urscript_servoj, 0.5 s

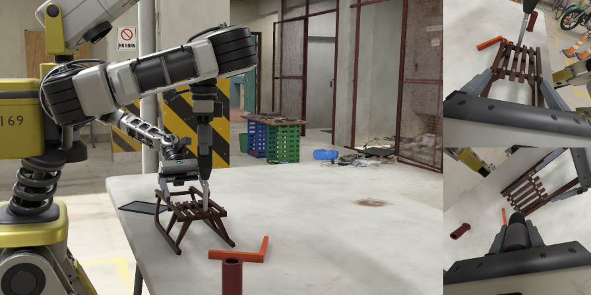R joints 107 21 -95 109 -75 86 -73, 358 -25 256, 1 0 -100, 34 94 0, 37. L joints 53 66 -84 115 -55 34 -77, 347 104 107, 3 -85 -52, -100 -3 0, 103. Torso joints 405. Base. Camera 22 -1134 447, 32 93 -16, 95 -32 0
servoj([1.8643, 0.3693, -1.6574, 1.9099, -1.3110, 1.5009, -1.2729]) # right
rq_move(169) # right
servoj([0.9283, 1.1486, -1.4744, 2.0073, -0.9633, 0.5970, -1.3395]) # left
rq_move(16) # left
set_torso([0.405])
set_base([0.000, 0.000, 0.0000])

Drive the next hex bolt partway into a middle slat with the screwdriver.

servoj([1.8663, 0.3697, -1.6599, 1.9197, -1.3240, 1.4965, -1.2642]) # right
rq_move(192) # right
servoj([0.9296, 1.1452, -1.4828, 2.0020, -0.9772, 0.5963, -1.3331]) # left
